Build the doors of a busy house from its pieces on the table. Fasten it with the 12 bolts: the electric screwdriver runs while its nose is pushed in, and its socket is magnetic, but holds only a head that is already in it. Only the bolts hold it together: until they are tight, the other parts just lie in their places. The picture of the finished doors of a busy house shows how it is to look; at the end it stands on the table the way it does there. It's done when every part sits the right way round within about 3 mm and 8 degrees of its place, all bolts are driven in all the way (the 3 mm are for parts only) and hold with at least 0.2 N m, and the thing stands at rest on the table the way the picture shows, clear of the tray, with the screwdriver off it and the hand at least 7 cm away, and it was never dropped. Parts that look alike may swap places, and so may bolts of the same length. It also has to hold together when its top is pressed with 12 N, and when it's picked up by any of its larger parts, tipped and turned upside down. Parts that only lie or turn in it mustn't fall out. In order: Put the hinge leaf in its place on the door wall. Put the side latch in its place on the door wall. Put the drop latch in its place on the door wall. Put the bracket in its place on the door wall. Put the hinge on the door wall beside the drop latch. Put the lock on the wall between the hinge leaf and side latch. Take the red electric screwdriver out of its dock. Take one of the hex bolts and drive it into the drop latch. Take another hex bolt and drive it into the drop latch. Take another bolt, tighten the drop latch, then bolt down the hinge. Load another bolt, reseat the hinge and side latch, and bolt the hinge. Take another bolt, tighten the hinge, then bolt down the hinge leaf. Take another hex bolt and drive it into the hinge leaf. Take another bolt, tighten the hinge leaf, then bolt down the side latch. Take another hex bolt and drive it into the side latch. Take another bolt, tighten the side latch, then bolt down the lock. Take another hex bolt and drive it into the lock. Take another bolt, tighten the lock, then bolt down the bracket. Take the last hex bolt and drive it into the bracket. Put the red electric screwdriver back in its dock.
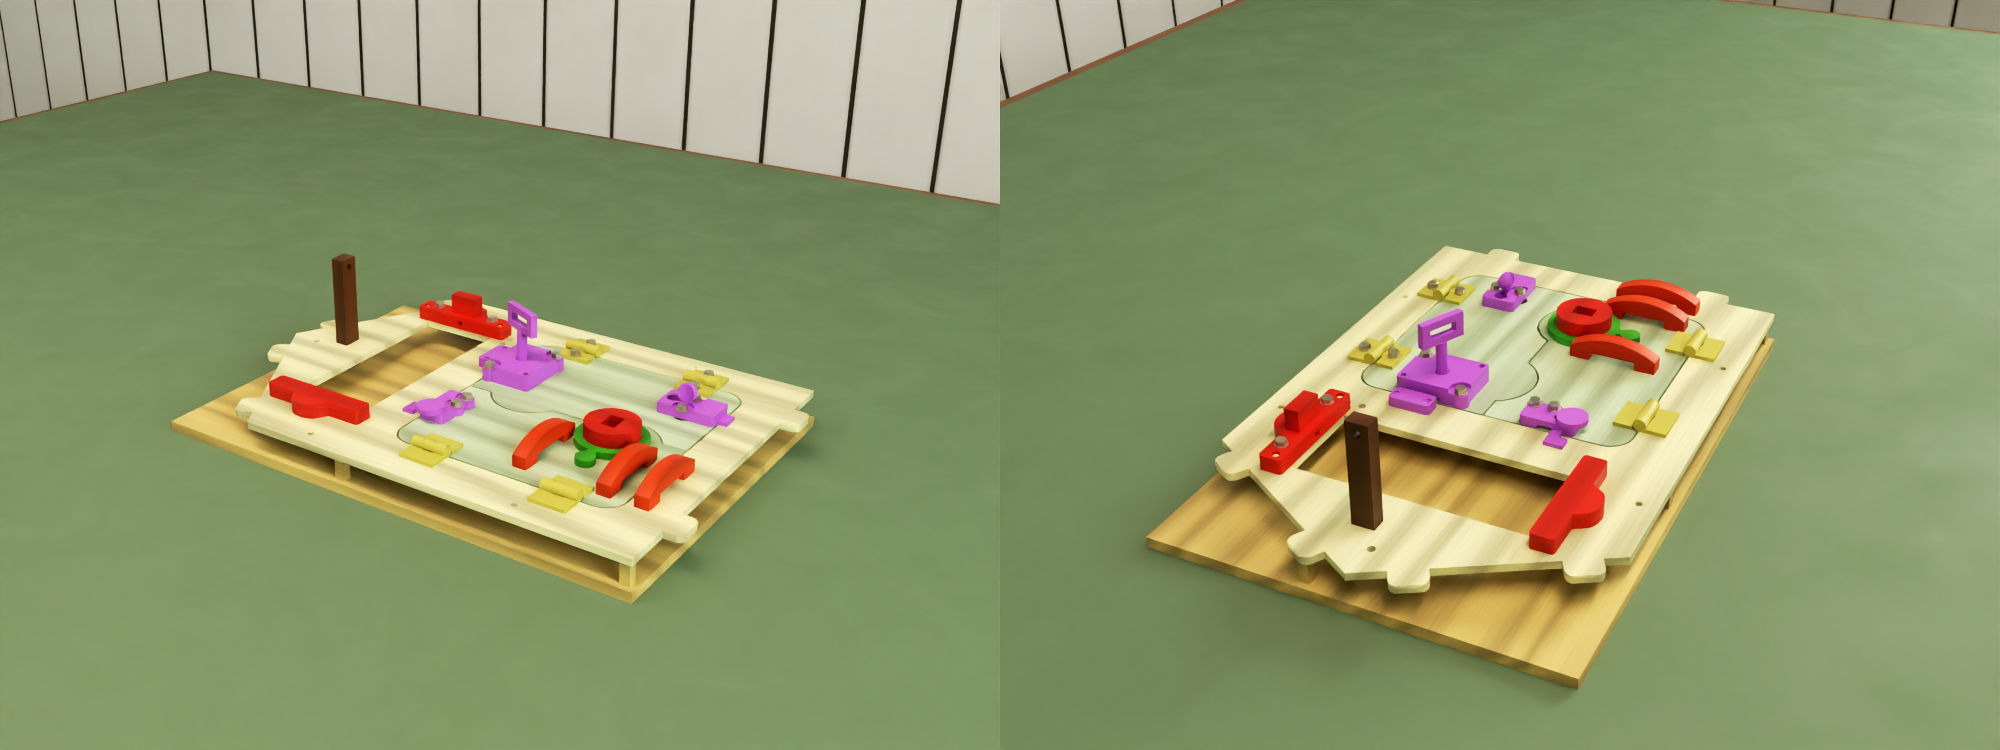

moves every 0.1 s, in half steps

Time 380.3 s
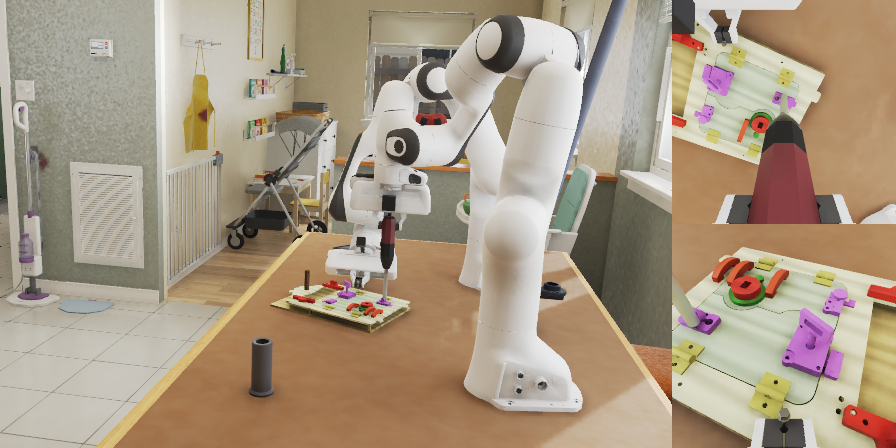C513 R521639681486551415401500517002e566501727 L537592656500600499598500482035e589484566

hold
R500502500
hold
R500502500
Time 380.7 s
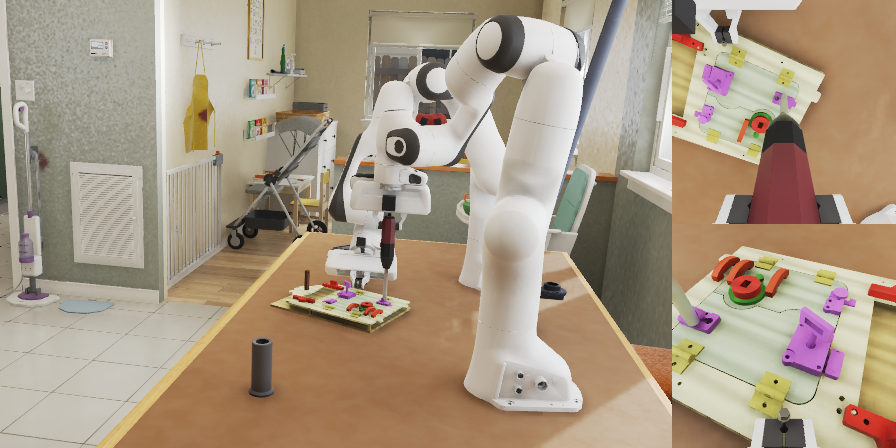C513 R521639681486552415401500517002e565501727 L537592656500600499598500482035e589484566

hold
hold
R502502500
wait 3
R500502502
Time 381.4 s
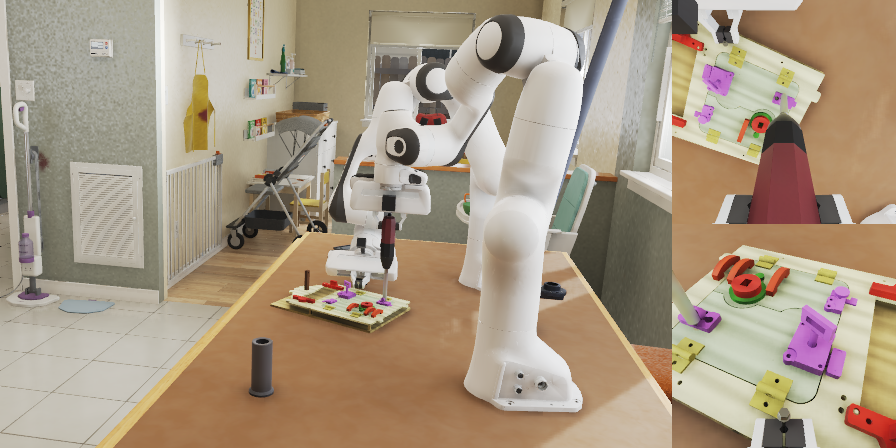C513 R521639681486552415401500517002e565501727 L537592656500600499598500482035e589484566

hold
R500502500
hold
R500502500
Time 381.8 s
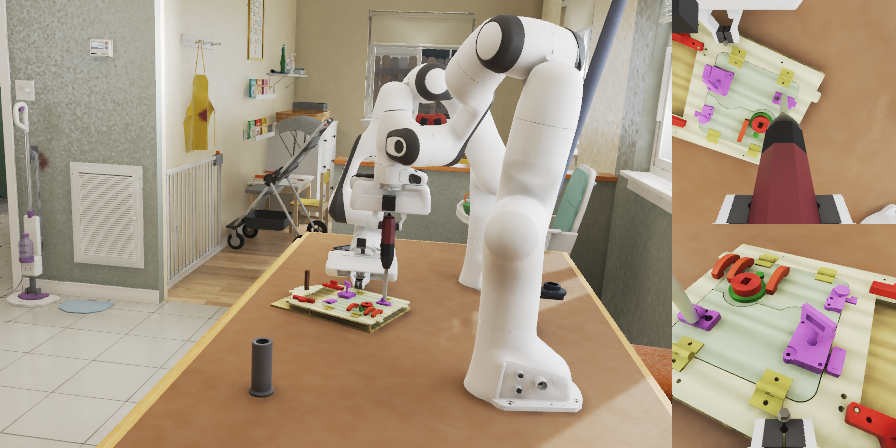C513 R521640681486552415401500517002e565502727 L537592656500600499598500482035e589484566

R498504500
hold
R500504500
R500506500500500500500
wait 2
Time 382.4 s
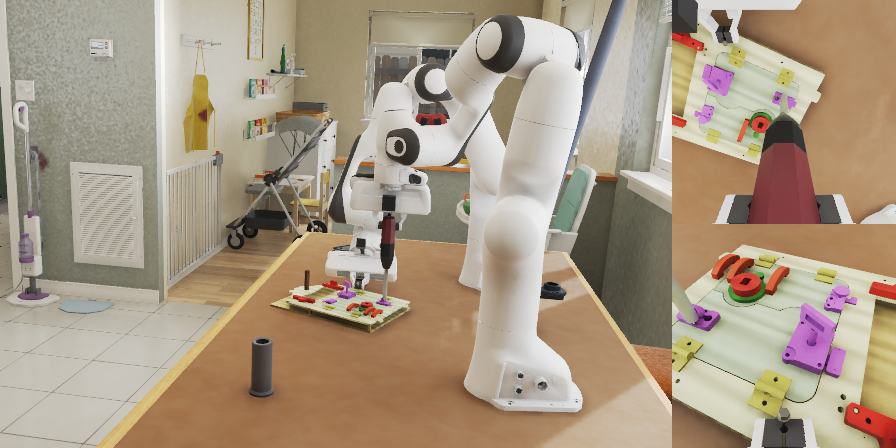C513 R521640681486551415401500516002e564502728 L537592656500600499598500482035e589484566

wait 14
L500498500
L500494502
L502490502
L502486502
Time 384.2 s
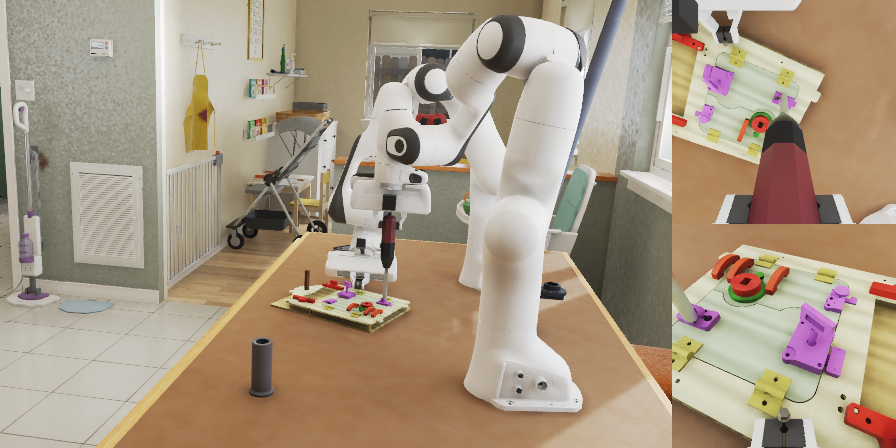C513 R521640681486551415401500516002e564502728 L537592656499600500598500482035e589484566

L500484502
L498484500
L498480500
L500474500
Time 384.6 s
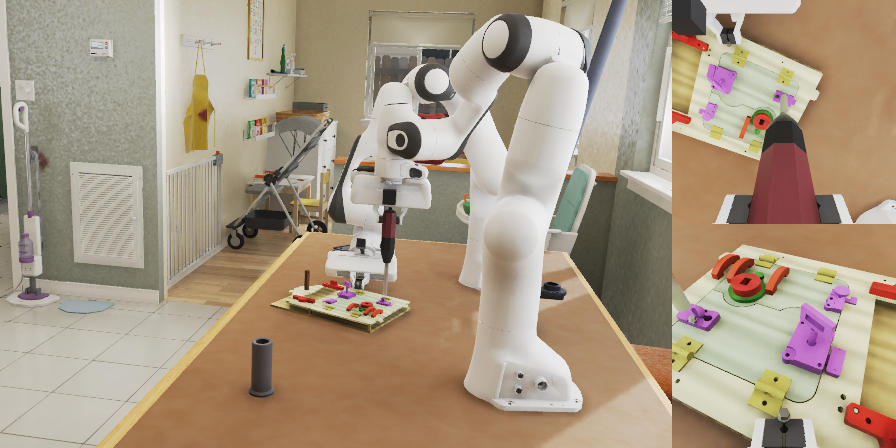C513 R521640681486551415401500516002e564502728 L537589656500600500598500482035e592484565

R500502500 L500470500
R500496502 L500470500
R500486508 L500476500
R500476512 L498480500
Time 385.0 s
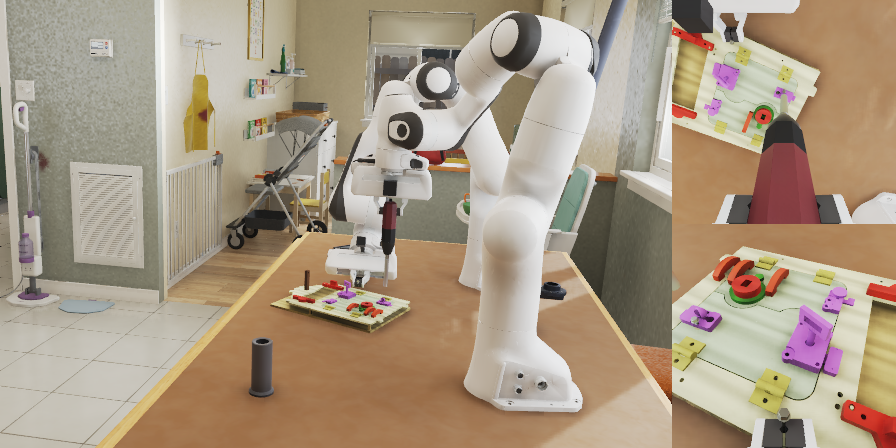C513 R521638682486551415401500517002e566501728 L537583656500600500598500482035e595484563

R494466520 L492484504
R484456530498498500500 L484482514
R468450538488490500500 L472480526
R454454540474476498500 L460474536
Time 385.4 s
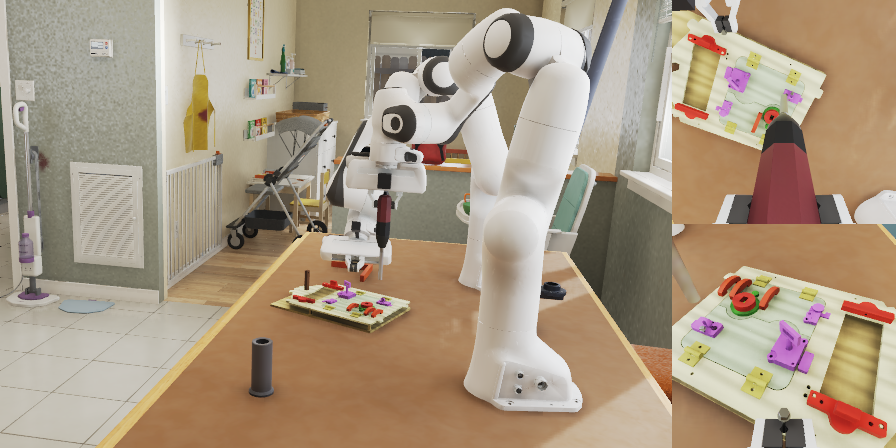C513 R516629689490547412401501511002e572496730 L533579660499600499598500482035e592483564

R446460544468468498500 L450470546
R444462544466470498500 L440466556
R448466540470478498500e456542532 L436466564
R456474534474484500500 L434464566
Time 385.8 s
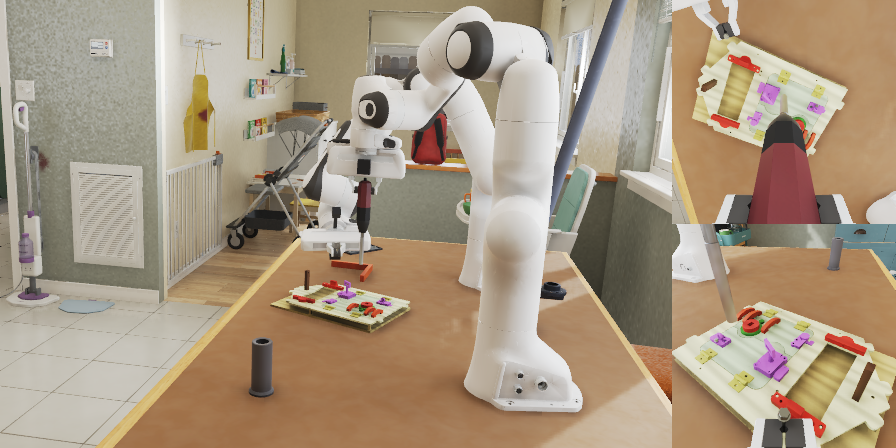C513 R505621697509527404400503491002e563504739 L520572672500600499598500482035e576485570

R466478526478488500500 L436462566
R472484520480490500500 L436458566
R478486514484492500500 L440460564
R482490512488494500500 L444464562
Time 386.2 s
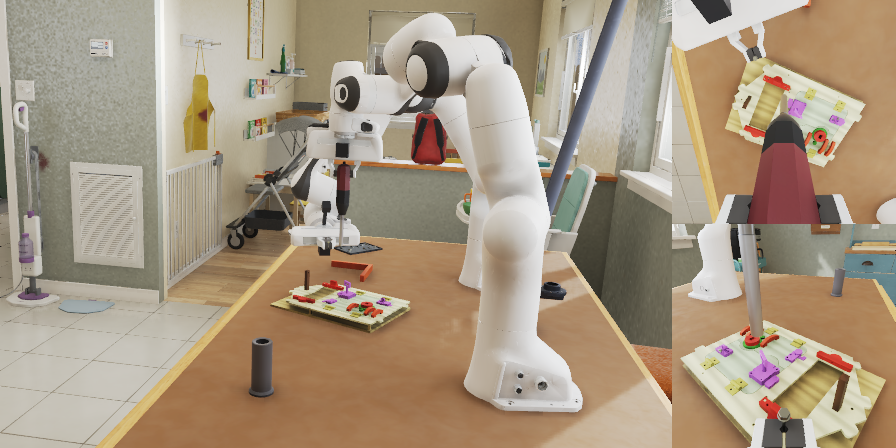C513 R500617702516515402401501484002e558510743 L506564686500600499598500482035e559492578

R486492510490496500500 L450470556
R490494506492496500500 L460476550
R494496504 L474484544
L484490540
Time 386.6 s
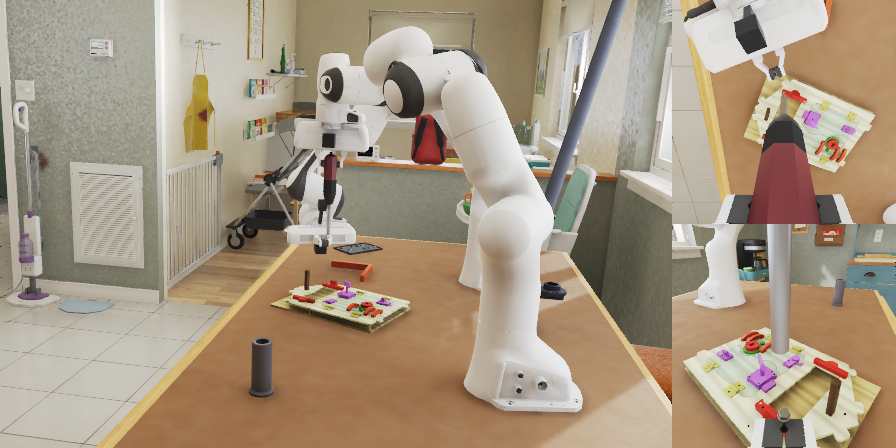C513 R498616703519510402402500481002e556513745 L499560696500600499598500482035e549501587

L490494534
L496496526
R500500500 L496496518
L496494514
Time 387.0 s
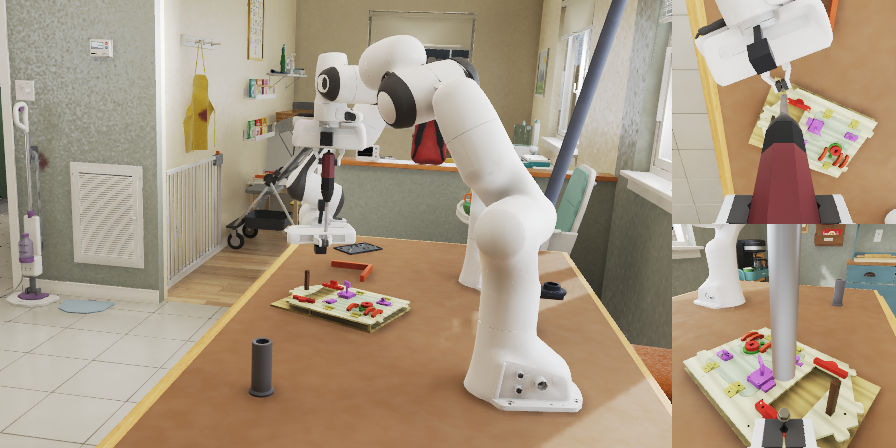C513 R498616703518510402402500481002e556513745 L497559701500600499598500482035e546505592

L496496510
hold
hold
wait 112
L500498500
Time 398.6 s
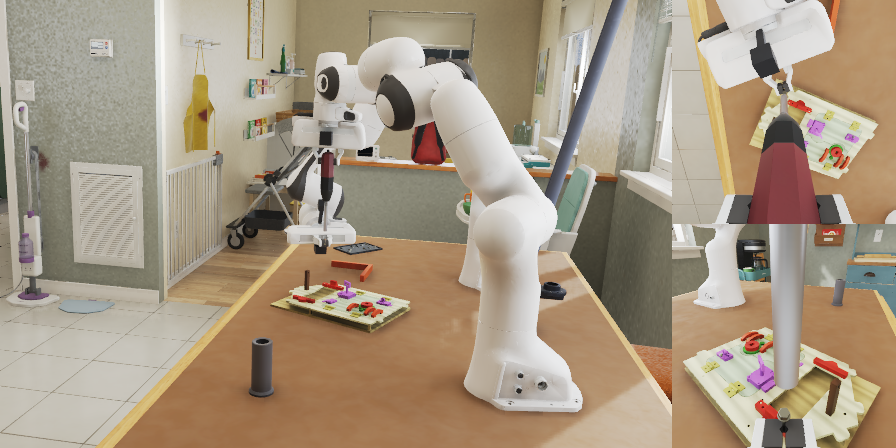C513 R498616703518510402402500481002e556513745 L497559702500600500598500482035e546507593

L500506500
L500512500
L502516500
L502514500
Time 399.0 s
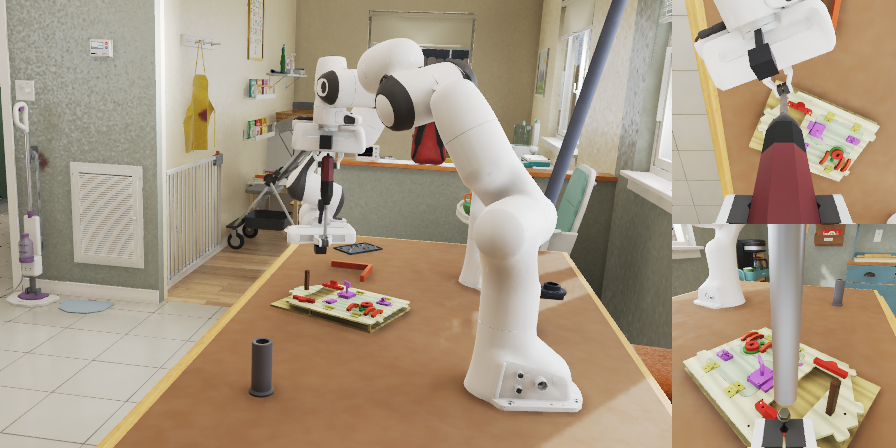C513 R498616703518510402402500481002e556513745 L497562702500600500598500482035e546507593

L502510500
L498506500
L500504500
L500504500
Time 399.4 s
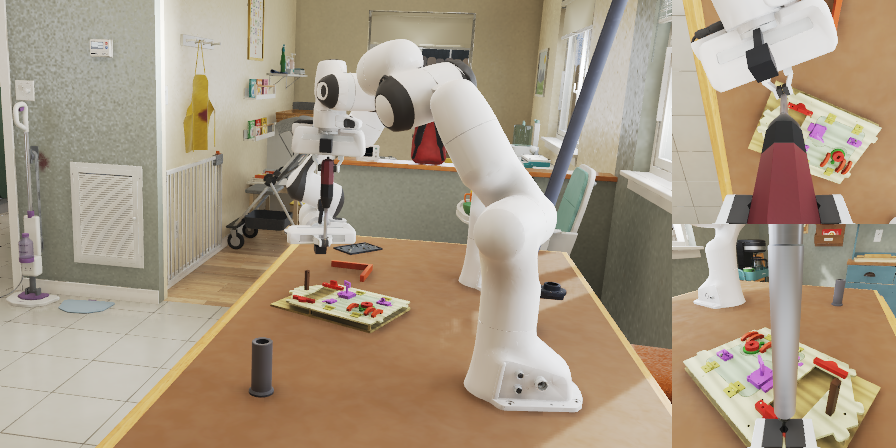C513 R498616703518510402402500481002e556513745 L497564702500600500598500482035e545507593

hold
L500502500
L500502500
L500502498
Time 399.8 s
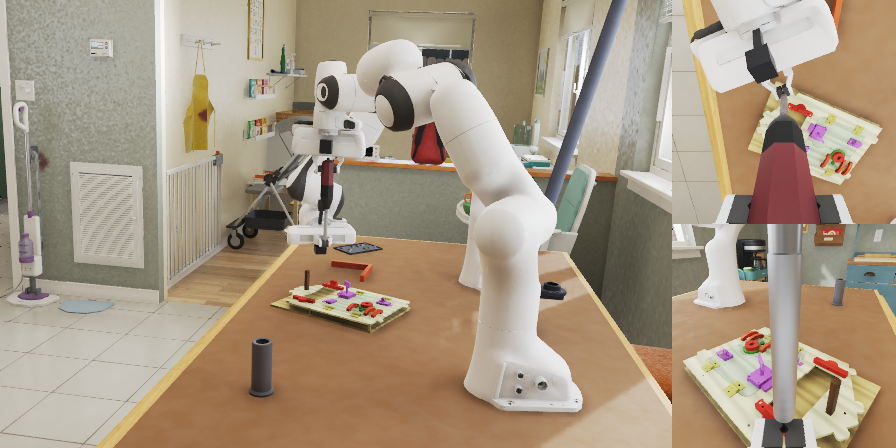C513 R498616703518511402402500481002e556513745 L497565702500600500598500482035e545507593

R500498500 L500504498
L500506498
L500508500
L500508500
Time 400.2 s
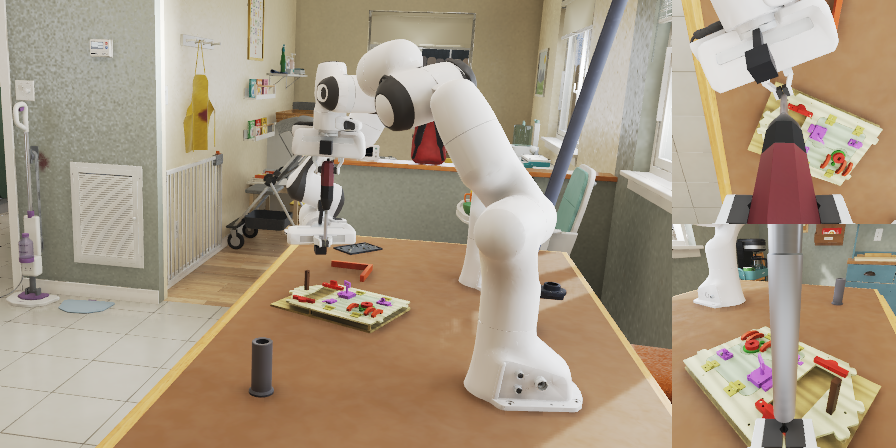C513 R498616703518511402402500481002e556513745 L497565702500600500598500482035e545507593

L500510500
hold
L500510498
hold
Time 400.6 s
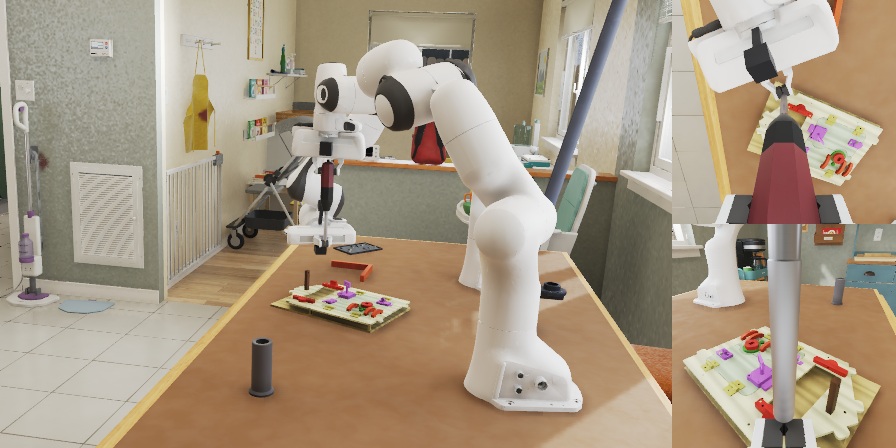C513 R498616703518511402402500482002e556513745 L497566702500600500598500482035e545507593

R500496500498500500500
L500508500
hold
hold
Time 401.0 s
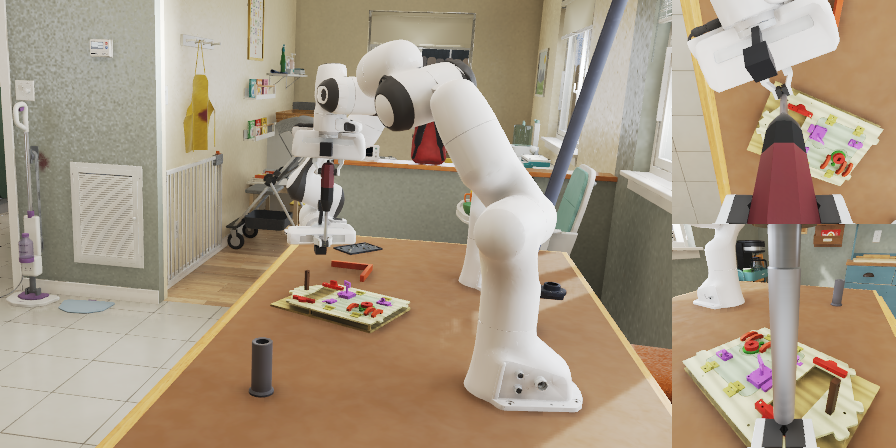C513 R498616703518510402402500482001e556513745 L497566702500600500598500482035e545507593

hold
L500504502
L500502500
L500498500
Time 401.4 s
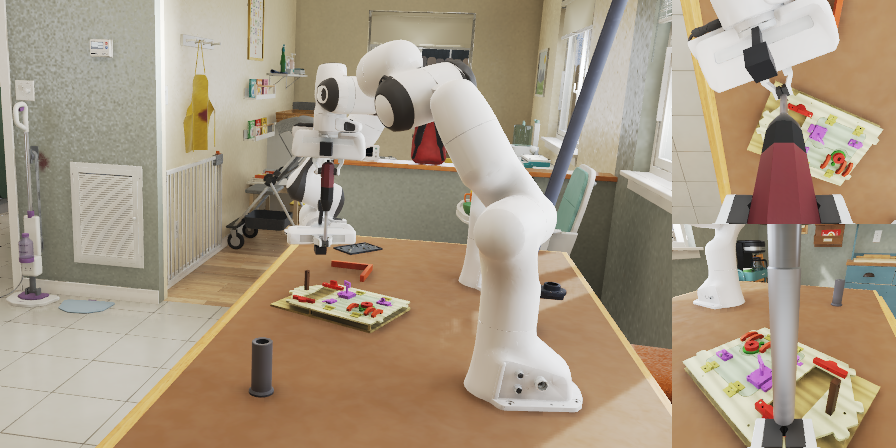C513 R498616703518510402402500482002e556513745 L497566702500600499598500482035e545507593

L500496498
L500498500
L500498500
hold
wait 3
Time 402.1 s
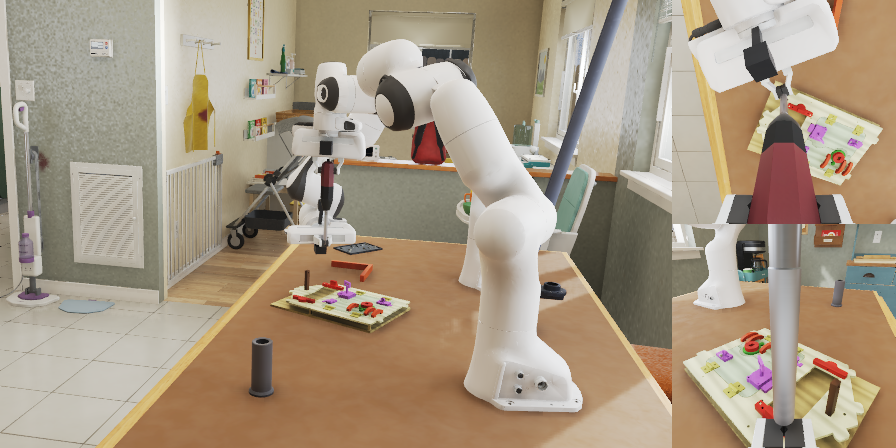C513 R498616703518510402402500482001e556513745 L497565702500600500598500482035e545507592

hold
hold
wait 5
R500500500500500500514
R500500500500500500511 L502496500
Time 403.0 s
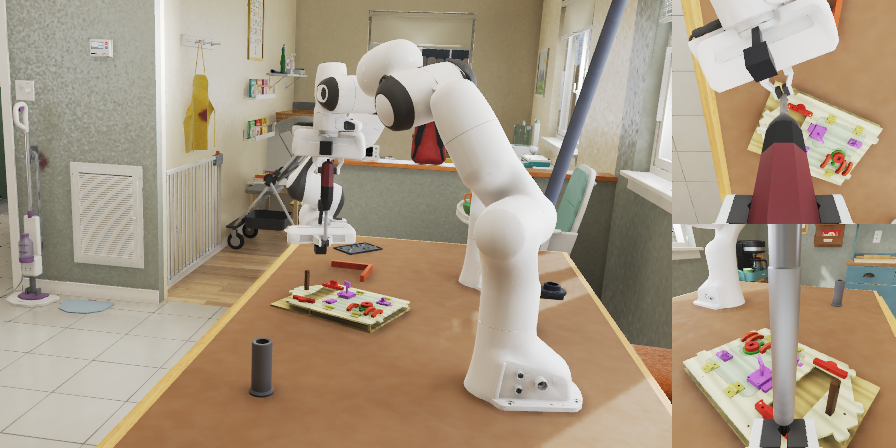C513 R498616703518510402402500482011e556513745 L497565702500600500598500482035e545507592

hold
hold
hold
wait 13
R498500510 L500494492
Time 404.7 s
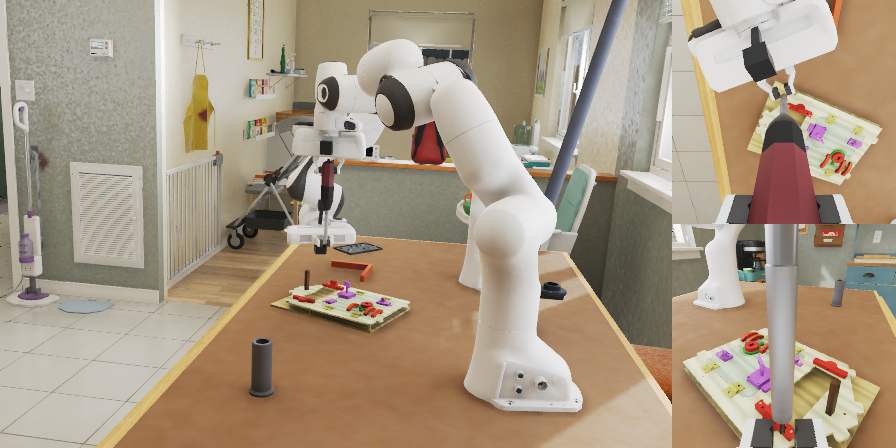C513 R498616703518510402402500482012e556513745 L497565702500600500598500482035e545507592

R494502526 L502488478
R494502544500500504497 L512490462
R500502556502500508506 L528502448
R504502560506498522500 L544514436
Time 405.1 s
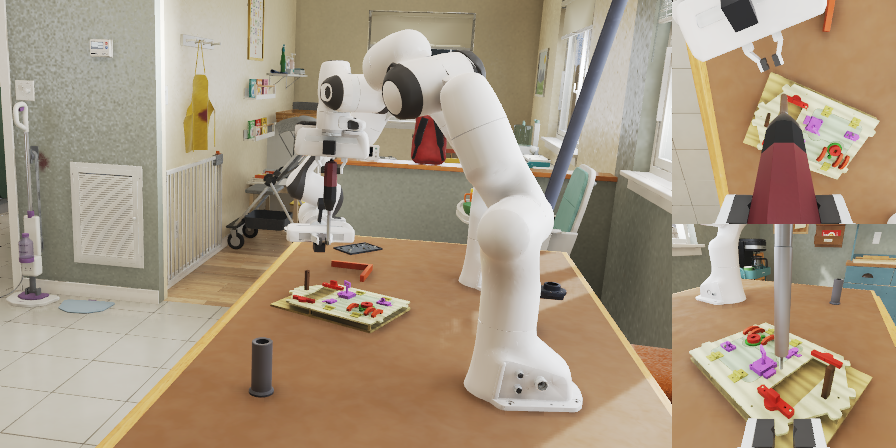C513 R497616711518511402402497482008e556514748 L500565695499600500598501482035e549500586

R508506552510494544500 L554522430
R512506544512490558500 L558528426
R514508548514488560500 L560528426
R514506554516484558500 L562526428
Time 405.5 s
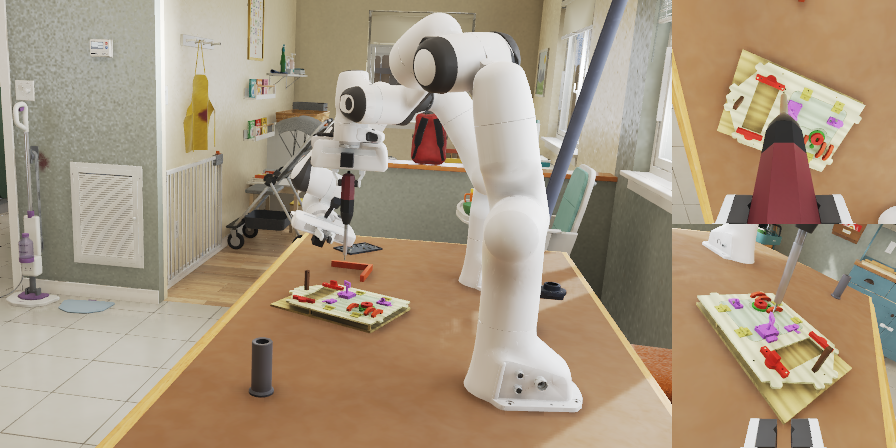C513 R499618723517526405411462474008e560510750 L513571679499600500598501482035e564489575

R518506556516482558500 L566526426
R520506558514480558500 L564526428
R518506560514478556500 L558522432
R514508558516476554500 L550522440
